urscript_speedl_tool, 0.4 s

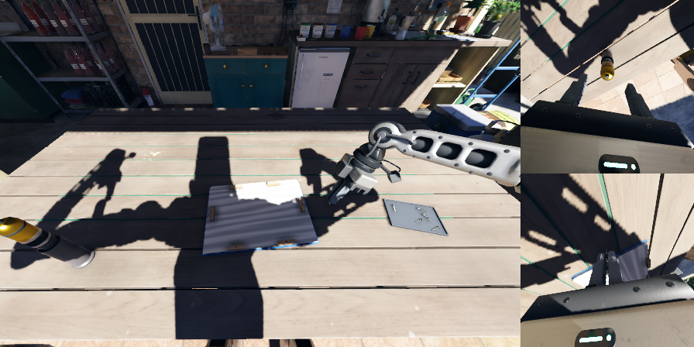R 214 422 296, -36 91 -18, -5 -21 -98, 6. L -457 238 145, 0 100 0, 71 0 -70, 68. Base. Head 1 47. Camera 480, 0 73 68, 100 0 0

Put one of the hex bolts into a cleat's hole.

speedl(in_tool([-0.151, 0.002, 0.059, 0.20, -0.66, -0.50]), a=5) # right
rq_move(254) # right
speedl(in_tool([0.000, 0.000, 0.000, 0.00, 0.00, 0.00]), a=5) # left
rq_move(97) # left
set_base([0.000, 0.000, 0.000])
set_head([0.00, 0.00])
